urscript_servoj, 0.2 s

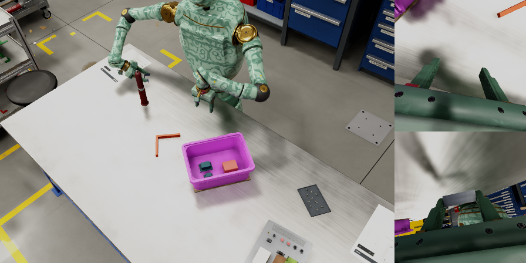R joints 29 76 -49 98 150 -97 -88, 294 -341 37, -40 65 -64, -85 -52 0, 56. L joints 70 43 -58 120 132 -142 -55, 430 190 172, 0 0 -100, 0 -100 0, 75. Torso joints 278. Base. Camera 1486 947 1521, -51 -39 -76, -56 83 -6
servoj([0.5003, 1.3258, -0.8620, 1.7027, 2.6172, -1.6880, -1.5432]) # right
rq_move(126) # right
servoj([1.2304, 0.7418, -1.0074, 2.0927, 2.2968, -2.4797, -0.9679]) # left
rq_move(80) # left
set_torso([0.278])
set_base([0.000, 0.000, 0.0000])

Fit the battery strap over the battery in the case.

servoj([0.5140, 1.3695, -0.8488, 1.7518, 2.6564, -1.7027, -1.5104]) # right
rq_move(131) # right
set_base([0.000, 0.000, -0.0001])
